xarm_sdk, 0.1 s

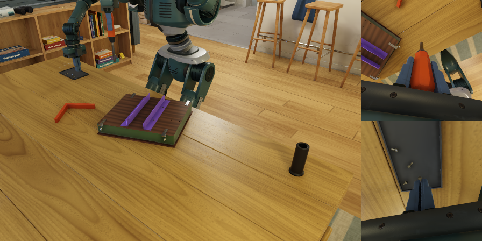R 349 -387 41, 4 7 -100, -100 -8 -4, 2. L 352 -54 323, 0 0 -100, -67 -74 0, 30. Base. Camera 1159 1033 661, -65 -55 -52, -65 76 0
right.set_servo_cartesian([349.4, -386.7, 40.8, -177.6, 4.0, -85.4])
right.set_gripper_position(15)
left.set_servo_cartesian([351.9, -53.6, 322.6, 180.0, 0.0, -41.9])
left.set_gripper_position(235)
base.move(0.0, 0.0, 0.0)

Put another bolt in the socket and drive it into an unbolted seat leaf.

right.set_servo_cartesian([346.2, -358.8, 50.6, -172.1, 8.6, -69.3])
left.set_servo_cartesian([351.8, -53.6, 323.6, 180.0, 0.0, -41.9])
left.set_gripper_position(8)
base.move(0.0, 0.1, 0.0)
